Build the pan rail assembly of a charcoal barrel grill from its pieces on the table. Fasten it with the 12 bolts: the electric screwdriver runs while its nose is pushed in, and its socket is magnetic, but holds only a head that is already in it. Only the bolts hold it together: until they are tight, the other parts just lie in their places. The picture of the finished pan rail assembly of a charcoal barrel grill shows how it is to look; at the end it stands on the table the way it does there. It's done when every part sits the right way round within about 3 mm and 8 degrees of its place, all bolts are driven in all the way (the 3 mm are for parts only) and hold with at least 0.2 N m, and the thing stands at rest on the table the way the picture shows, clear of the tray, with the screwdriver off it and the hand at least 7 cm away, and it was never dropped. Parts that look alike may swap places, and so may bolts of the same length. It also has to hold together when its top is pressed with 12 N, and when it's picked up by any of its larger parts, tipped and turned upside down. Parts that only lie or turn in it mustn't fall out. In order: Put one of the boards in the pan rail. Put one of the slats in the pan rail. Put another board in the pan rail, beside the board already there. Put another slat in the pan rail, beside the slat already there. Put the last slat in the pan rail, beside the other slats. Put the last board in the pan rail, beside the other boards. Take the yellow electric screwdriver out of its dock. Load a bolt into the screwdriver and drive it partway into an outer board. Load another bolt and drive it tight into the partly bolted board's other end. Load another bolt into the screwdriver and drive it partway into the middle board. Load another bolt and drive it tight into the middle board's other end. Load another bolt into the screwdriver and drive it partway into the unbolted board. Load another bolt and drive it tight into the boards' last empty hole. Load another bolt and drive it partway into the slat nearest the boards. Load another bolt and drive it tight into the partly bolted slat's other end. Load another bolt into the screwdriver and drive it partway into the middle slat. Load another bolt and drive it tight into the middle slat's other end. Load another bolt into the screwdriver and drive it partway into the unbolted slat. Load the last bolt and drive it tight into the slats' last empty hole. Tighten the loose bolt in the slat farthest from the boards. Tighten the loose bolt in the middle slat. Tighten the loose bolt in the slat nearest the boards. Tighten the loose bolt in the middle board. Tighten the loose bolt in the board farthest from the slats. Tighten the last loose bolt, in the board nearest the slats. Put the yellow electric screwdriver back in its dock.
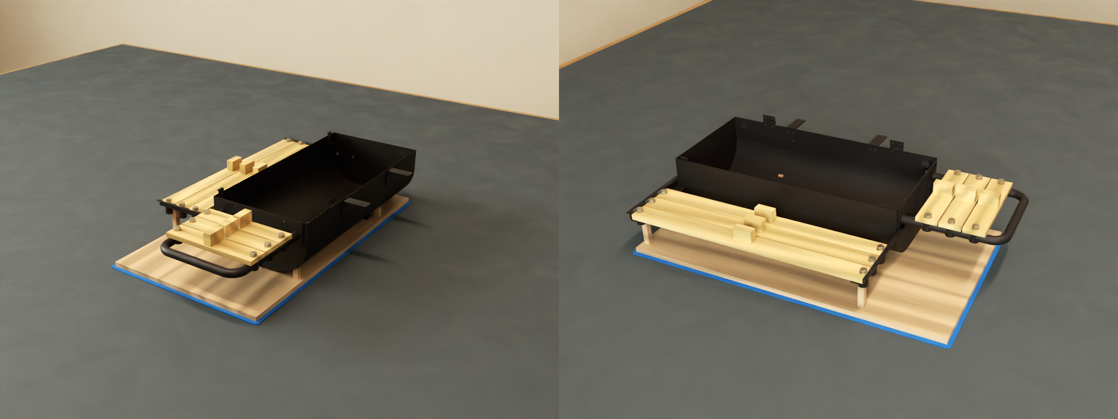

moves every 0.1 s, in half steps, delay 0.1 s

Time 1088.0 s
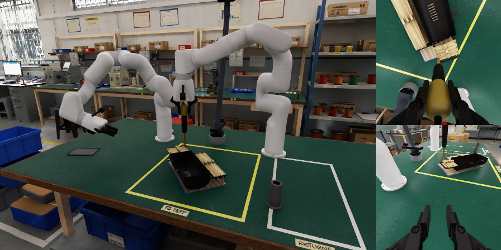C517 R397596540591542493493500400030e417505571 L493567525500600499400500503035e598489534

L502506499
hold
hold
L500508500
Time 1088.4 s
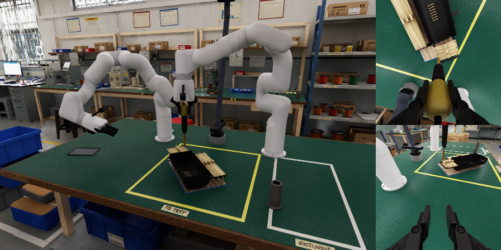C517 R397596540591542493493500400030e417505571 L493567525499600500400499503035e598489534

hold
hold
hold
hold
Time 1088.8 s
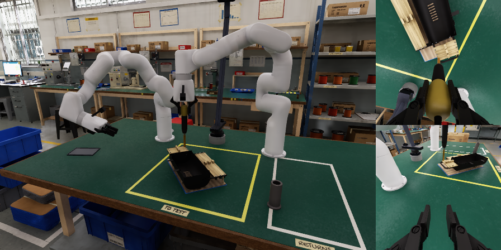C517 R397596540591542493493500400030e417505571 L493567525500600500400500503035e598489534

hold
hold
L502508499
hold
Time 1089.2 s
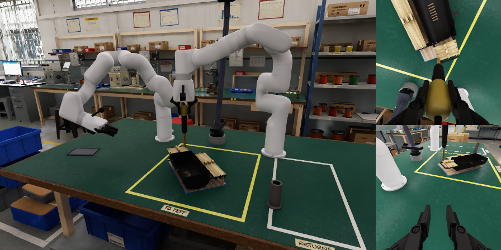C517 R397596540591542493493500400030e417505571 L493567525499600500400499503035e598489534

L500508500
L500508500
hold
L502508499
hold
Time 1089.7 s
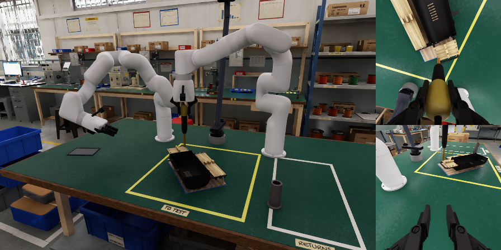C517 R397596540591542493493500400030e417505571 L493567525499600500400499503035e598489534

hold
hold
L502510499
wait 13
L503504501
L503496501
L502484499
L503474497
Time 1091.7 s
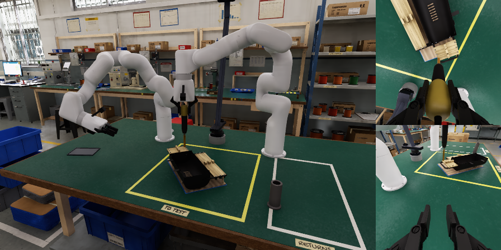C517 R397596540591542493493500400030e417505571 L493566525499600500400499503035e599488534

L503470486
L505478477499500496500
L506494475
L504498482
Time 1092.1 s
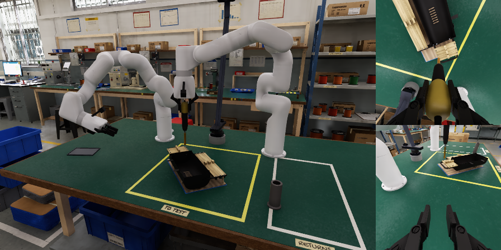C517 R397596540591542493493500400030e417505571 L494563521501600499400501503035e599488534

hold
hold
hold
hold
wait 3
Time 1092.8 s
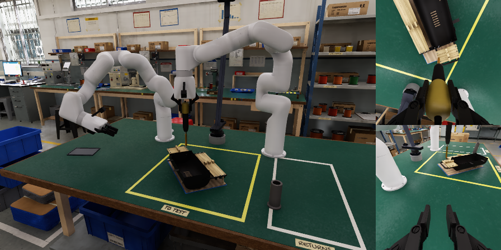C517 R397596540591542493493500400030e417505571 L494563520500600499400500503035e599488534

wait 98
L499504498
L499508498
L499510498
L500506500
L500504500
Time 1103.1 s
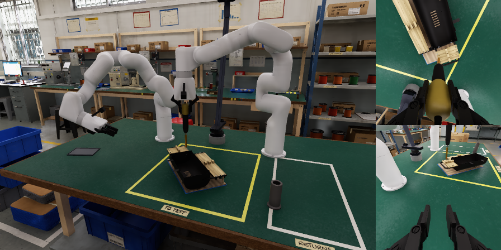C517 R397596540591542493493500400030e417505571 L494565520500600499400500503035e599488534

L500502500
hold
L500500500
L500502500
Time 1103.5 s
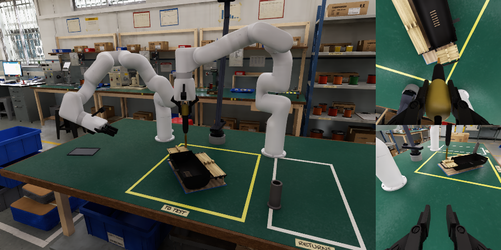C517 R397596540591542493493500400030e417505571 L494565520500600499400500503035e599488534

hold
hold
hold
hold
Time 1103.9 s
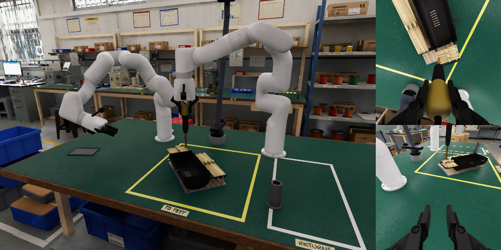C517 R397596540591542493493500400030e417505571 L494565520501600499400501503035e598488534

hold
hold
hold
hold
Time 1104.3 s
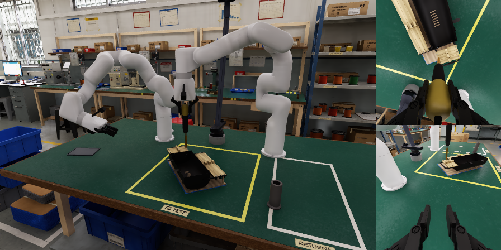C517 R397596540591542493493500400030e417505571 L494565520500600499400500503035e599488534

hold
hold
hold
hold
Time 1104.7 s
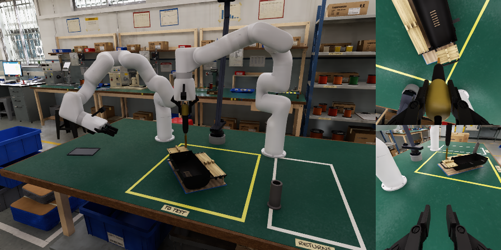C517 R397596540591542493493500400030e417505571 L494565520500600499400500503035e599488534

hold
hold
hold
hold
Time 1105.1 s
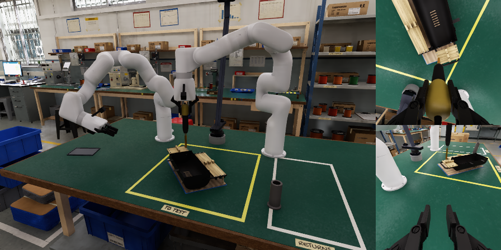C517 R397596540591542493493500400030e417505571 L494565520500600499400500503035e599488534

hold
hold
hold
hold
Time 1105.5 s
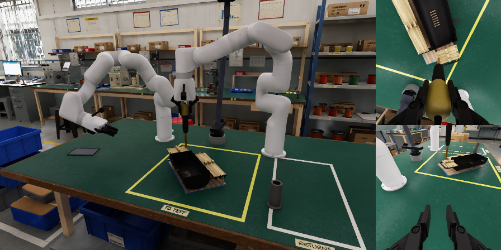C517 R397596540591542493493500400030e417505571 L494565520500600499400500503035e599488534

hold
hold
hold
hold
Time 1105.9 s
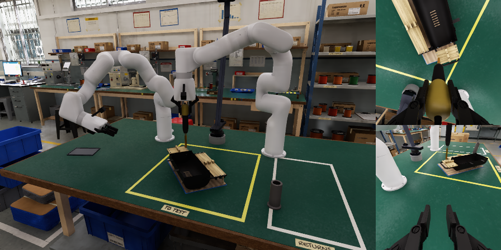C517 R397596540591542493493500400030e417505571 L494565520500600499400500503035e599488534

hold
hold
hold
hold
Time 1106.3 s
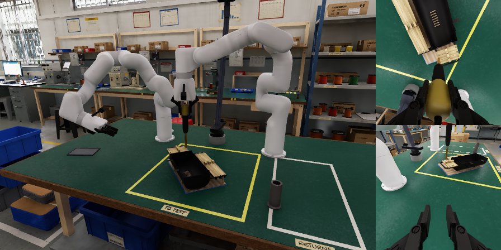C517 R397596540591542493493500400030e417505571 L494565520500600499400500503035e599488534

hold
L500506500
L502508499
L502510499
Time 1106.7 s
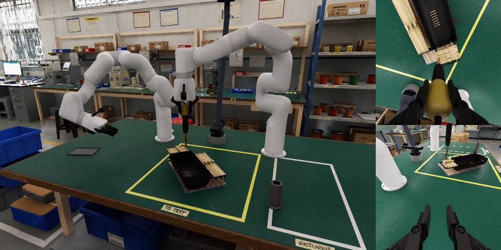C517 R397596540591542493493500400030e417505571 L494565520500600499400500503035e599488534

L500510500
hold
hold
hold
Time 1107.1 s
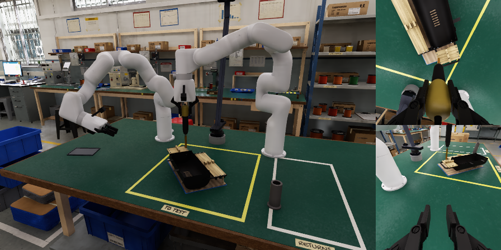C517 R397596540591542493493500400030e417505571 L494566520501600499400501503035e598489533

hold
hold
L499506498
hold
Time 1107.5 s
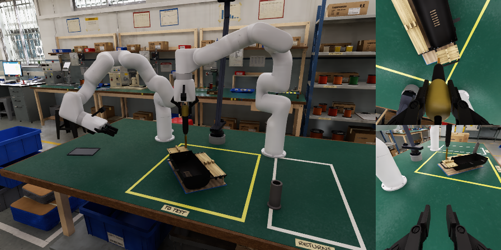C517 R397596540591542493493500400030e417505571 L494566520501600499400501503035e598489533

L500506500
L502506499
hold
hold
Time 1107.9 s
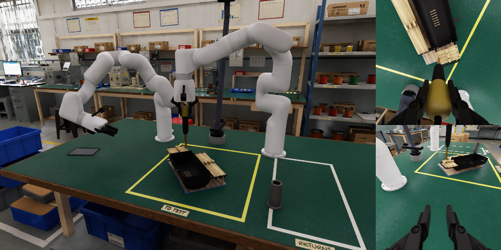C517 R397596540591542493493500400030e417505571 L494566520500600499400500503035e598488534

hold
hold
L500506500
hold
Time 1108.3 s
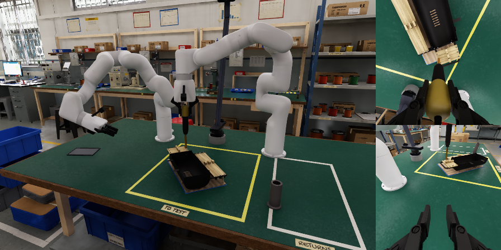C517 R397596540591542493493500400030e417505571 L494567520500600500400500503035e598488533

hold
L500506500
hold
hold
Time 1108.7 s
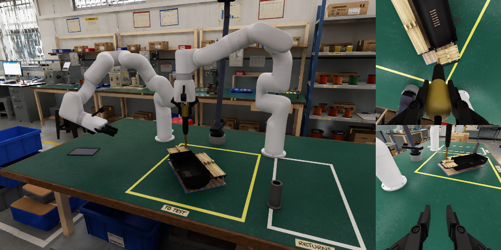C517 R397596540591542493493500400030e417505571 L494567520501600499400501503035e598489533

hold
hold
hold
L500506500
